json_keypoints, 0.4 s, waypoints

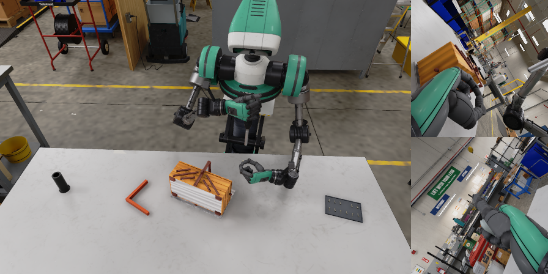R 442 86 481, -61 77 19, 79 61 8, 0, tips 67 95 79, 21 37 76, 5 33 69, -11 32 66, -29 45 74. L 477 40 162, -49 -85 18, -87 50 0, 0, tips 18 -41 106, 19 -53 107, 6 -45 63, -10 -43 56, -22 -42 51. Base. Camera 1273 101 1053, -70 -19 -69, -26 97 -1
{"right": {"points": [515.5, -6.4, 458.7, 433.9, 79.4, 480.4, 449.6, 91.7, 482.1], "thumb": [66.6, 95.4, 78.9], "index": [21.3, 36.6, 76.0], "middle": [4.7, 32.9, 68.7], "ring": [-11.3, 32.0, 65.6], "little": [-28.7, 44.9, 73.9]}, "left": {"points": [536.3, 142.0, 139.8, 468.6, 44.8, 161.5, 486.0, 34.8, 161.5], "thumb": [17.9, -40.6, 105.6], "index": [19.0, -53.2, 107.3], "middle": [6.2, -44.9, 62.8], "ring": [-9.9, -43.4, 55.7], "little": [-21.7, -41.6, 50.7]}, "base": [0.0, 0.0, 0.000]}

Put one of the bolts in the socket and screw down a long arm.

{"right": {"points": [502.9, -15.4, 370.8, 443.8, 87.4, 391.8, 462.0, 95.6, 393.2], "thumb": [64.4, 95.7, 79.5], "index": [21.9, 37.5, 70.8], "middle": [4.7, 33.9, 64.7], "ring": [-11.3, 32.8, 63.2], "little": [-28.9, 45.1, 72.0]}, "left": {"points": [536.1, 141.9, 139.9, 468.4, 44.7, 161.6, 485.8, 34.7, 161.6], "thumb": [18.2, -45.1, 103.0], "index": [20.4, -48.6, 104.8], "middle": [6.2, -44.2, 63.5], "ring": [-10.1, -43.7, 55.5], "little": [-21.2, -41.4, 50.9]}, "base": [-0.1, 0.2, 0.001]}
